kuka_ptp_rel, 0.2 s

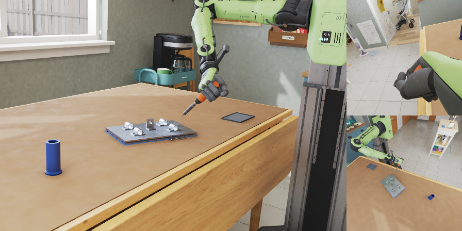R joints -39 96 122 0 135, 416 -237 178, 3 74 -68, 99 -10 -6, 0, tips 35 64 102, 20 38 68, 6 37 67, -10 34 61. Torso joints 687. Base. Camera 1621 366 466, -80 -54 -25, -57 82 5

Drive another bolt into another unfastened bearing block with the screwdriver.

PTP_REL {A1 1.86, A2 -2.49, A3 -4.31, A4 4.27, A5 1.92}
